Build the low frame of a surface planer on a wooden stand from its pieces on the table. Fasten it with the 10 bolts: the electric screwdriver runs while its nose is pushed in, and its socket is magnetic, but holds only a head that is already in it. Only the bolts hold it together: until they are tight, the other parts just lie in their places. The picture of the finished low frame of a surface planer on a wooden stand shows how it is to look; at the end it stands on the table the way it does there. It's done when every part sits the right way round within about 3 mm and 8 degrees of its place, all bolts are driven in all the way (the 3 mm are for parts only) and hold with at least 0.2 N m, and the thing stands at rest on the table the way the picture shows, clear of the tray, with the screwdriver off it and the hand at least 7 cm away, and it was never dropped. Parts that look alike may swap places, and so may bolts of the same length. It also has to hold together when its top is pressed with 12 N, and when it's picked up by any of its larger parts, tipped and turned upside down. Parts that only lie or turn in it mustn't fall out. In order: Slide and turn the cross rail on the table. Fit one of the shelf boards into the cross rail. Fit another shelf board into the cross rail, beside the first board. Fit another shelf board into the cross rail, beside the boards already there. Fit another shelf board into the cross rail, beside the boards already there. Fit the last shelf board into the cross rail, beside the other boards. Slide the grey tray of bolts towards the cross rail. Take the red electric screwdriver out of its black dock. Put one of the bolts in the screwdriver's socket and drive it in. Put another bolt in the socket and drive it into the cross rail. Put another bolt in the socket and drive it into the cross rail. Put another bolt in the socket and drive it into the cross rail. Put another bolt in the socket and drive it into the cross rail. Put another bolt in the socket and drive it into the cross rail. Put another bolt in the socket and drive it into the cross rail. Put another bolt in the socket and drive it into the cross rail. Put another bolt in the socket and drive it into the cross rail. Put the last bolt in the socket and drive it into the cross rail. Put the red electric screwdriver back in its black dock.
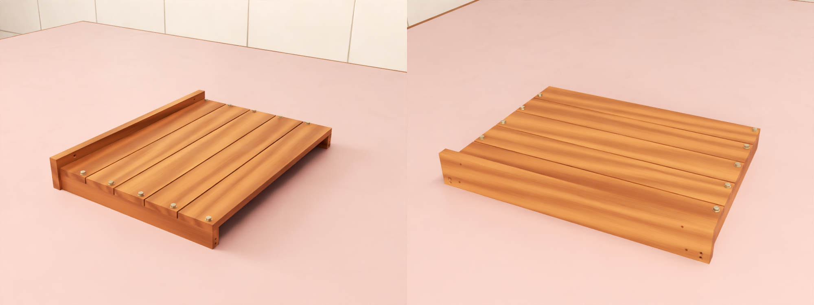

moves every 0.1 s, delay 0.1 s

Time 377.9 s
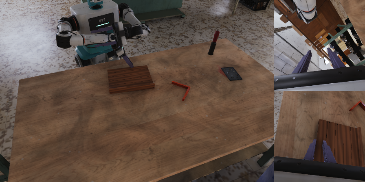C546 R488722538553585495517484403025e389649504 L438635481412493453520584450062e510674579

R473476496505500501500
R470474495505500501500
R470474495505500501500e462490500
R472475496506500502500
R475477496505500502500
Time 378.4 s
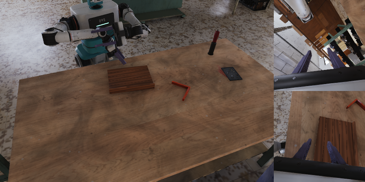C546 R473709536552586503517493402062e371643503 L438635481412493453520584450062e510674579

R479480496504500501500
R485487496503500501500
R492493497
hold
hold
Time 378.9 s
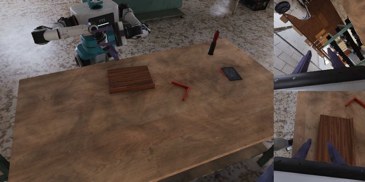C546 R463700534550586508517500401062e358643504 L438635481412493453520584450062e510674579

R500500500
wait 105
B500500502
R502500501500499500500 L503500501500499500500 B500500507
R505500503500498500500 L508500502500498500500 B500500515
R508500505500497500500 L513500503500498500500 B500500523
